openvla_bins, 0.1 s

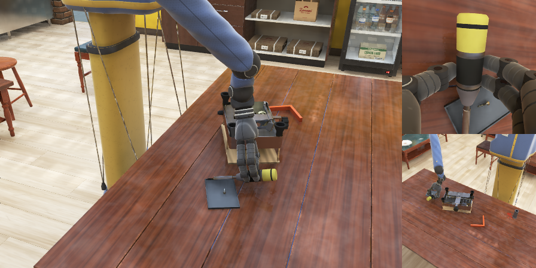R 163 125 1224, 15 99 6, -34 11 -93, 31, tips 0 -27 177, 15 27 178, -15 27 178. Base. Camera 757, 1 -87 -48

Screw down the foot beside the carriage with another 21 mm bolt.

129 125 127 135 128 124 27 128 128 128 128 128 128 128 128 128 128 128 128
